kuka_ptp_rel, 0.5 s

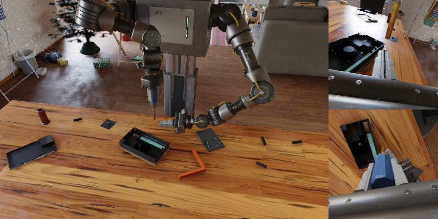R joints 105 -1 -109 119 -67 5 133, 380 -20 265, 0 -1 -100, -97 26 0, 34. L joints 43 36 -109 98 19 16 -139, 376 13 97, 17 -97 -16, -99 -17 0, 2. Torso joints 825. Base. Camera 1221 291 892, -75 -23 -62, -28 96 -2

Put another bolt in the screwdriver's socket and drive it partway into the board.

R: GRIP(0.0)
L: PTP_REL {A1 0.18, A2 -1.98, A3 0.68, A4 -0.10, A5 -0.60, A6 -1.92, A7 0.29}
L: GRIP(0.0)
